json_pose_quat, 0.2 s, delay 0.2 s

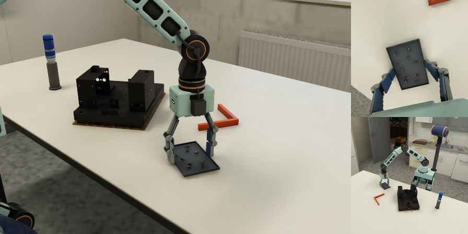R 432 -405 21, 0 0 -100, 90 -43 0, 96. Base. Camera -203 -953 514, 66 62 -42, 69 -73 0
{"arm": {"position": [0.432, -0.405, 0.021], "rotation": [0.000, 0.847, 0.532, 0.000], "gripper": 0.096}, "base": [0.000, 0.000, 0.000]}

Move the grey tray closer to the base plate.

{"arm": {"position": [0.432, -0.405, 0.019], "rotation": [0.001, 0.847, 0.532, 0.001], "gripper": 0.084}}
